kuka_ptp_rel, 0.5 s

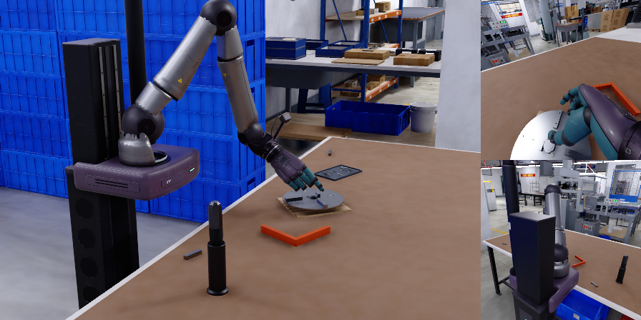R joints -44 38 5 126 61 -49 40, 460 264 87, 50 49 -71, 70 -71 0, 40, tips 15 9 124, 15 84 126, 6 44 74, -10 40 66, -22 40 60. Torso joints 631. Base. Camera 1053 -1382 682, -43 85 -29, 89 45 -1

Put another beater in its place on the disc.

PTP_REL {A1 8.37, A2 -8.61, A3 0.12, A4 5.96, A5 -9.08, A6 12.17, A7 2.70}
GRIP(37.5)
SET_thumb({thumb_x 0.8, thumb_y 2.7, thumb_z 0.0})
SET_index({index_x 0.0, index_y -3.4, index_z 0.0})
